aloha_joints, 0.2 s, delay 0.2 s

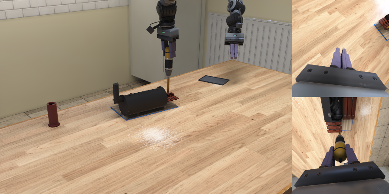R joints 78 34 -121 113 -51 -21 72, 332 -135 239, 0 11 -99, -100 0 0, 35. L joints 33 62 -86 97 -8 -6 -130, 409 250 173, 42 -48 -77, -76 -65 -1, 8. Torso joints 663. Base. Camera 1435 -1183 647, -71 59 -38, 64 77 -1
[0.568, 1.085, -1.500, 1.696, -0.143, -0.110, -2.264, 0.08, 1.357, 0.601, -2.106, 1.970, -0.898, -0.372, 1.253, 0.38, 0.663, 0.000, 0.000, 0.000]

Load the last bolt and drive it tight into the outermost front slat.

[0.568, 1.085, -1.500, 1.696, -0.143, -0.110, -2.264, 0.09, 1.355, 0.600, -2.105, 1.961, -0.895, -0.368, 1.245, 0.00, 0.663, 0.000, 0.000, 0.000]
